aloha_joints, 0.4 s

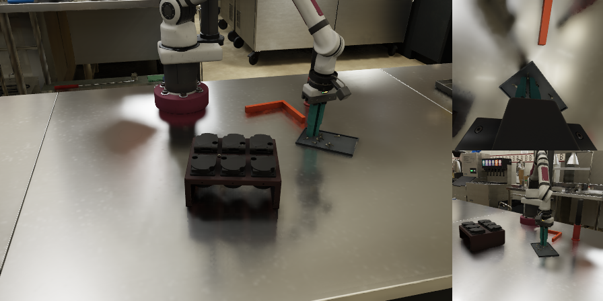R joints -45 51 91 -9 50 -160, 299 315 16, -8 -1 -100, -16 99 0, 6. Camera 1201 -133 531, -84 19 -51, 22 98 1
[-0.780, 0.882, 1.584, -0.152, 0.871, -2.800, 0.08]

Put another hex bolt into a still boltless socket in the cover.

[-0.781, 0.833, 1.599, -0.230, 0.888, -2.715, 0.05]
